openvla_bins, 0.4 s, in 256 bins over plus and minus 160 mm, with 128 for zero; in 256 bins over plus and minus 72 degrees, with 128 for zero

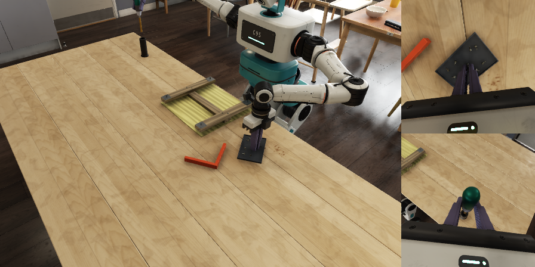R -352 -704 1663, -23 97 8, -93 -24 29, 32. L 219 53 1200, 0 76 65, 78 -41 47, 6. Base. Camera 839, -1 -76 -65

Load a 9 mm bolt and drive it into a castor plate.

128 128 128 128 128 128 0 128 128 128 128 128 128 0 128 128 128
